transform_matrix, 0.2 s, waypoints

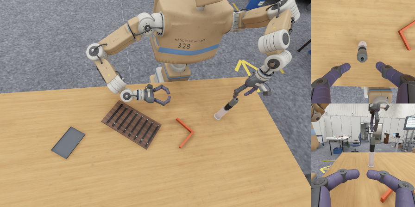R 350 -192 930, 13 99 -4, 99 -13 -2, 12, tips 0 -15 130, 0 14 131. L 459 134 1026, 2 0 -100, 3 -100 0, 51, tips 0 34 145, 0 -34 146. Base. Camera 762 -459 1637, -46 21 -86, 22 97 12
right matrix: 0.022 0.991 0.131 0.350 0.034 -0.132 0.991 -0.192 0.999 -0.018 -0.036 0.930; gripper: 0.012; thumb: 0.000 -0.015 0.130; index: 0.000 0.014 0.131
left matrix: 0.999 0.035 0.017 0.459 0.035 -0.999 -0.004 0.134 0.017 0.004 -1.000 1.026; gripper: 0.051; thumb: 0.000 0.034 0.145; index: 0.000 -0.034 0.146
base: 0.000 0.000 0.000

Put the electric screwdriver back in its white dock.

done
